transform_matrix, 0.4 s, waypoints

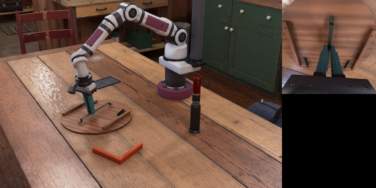R 458 33 802, -16 -7 -98, 42 -91 0, 9. Camera 964 1347 1509, -45 -79 -41, -86 50 -2
matrix: 0.892 0.423 -0.157 0.458 0.417 -0.906 -0.074 0.033 -0.174 0.001 -0.985 0.802; gripper: 0.009

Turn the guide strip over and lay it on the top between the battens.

matrix: 0.892 0.425 -0.156 0.458 0.418 -0.905 -0.074 0.035 -0.173 0.000 -0.985 0.797; gripper: 0.000
